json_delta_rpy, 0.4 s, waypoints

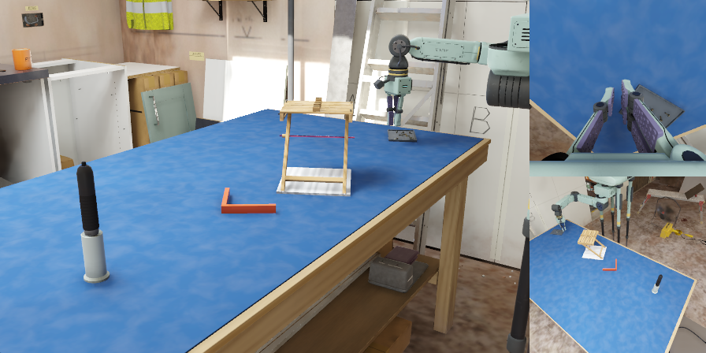R 637 -249 86, -1 1 -100, 83 -56 -1, 11. Base. Camera -122 1554 529, 56 -77 -32, -81 -58 -1

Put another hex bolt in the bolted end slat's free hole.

{"arm": {"position": {"x": 13.8, "y": -71.8, "z": -49.8}, "rotation": {"roll": -0.3, "pitch": -0.5, "yaw": 5.7}}, "base": {"forward": 0.1, "left": 0.1, "turn_left": 0.0}}
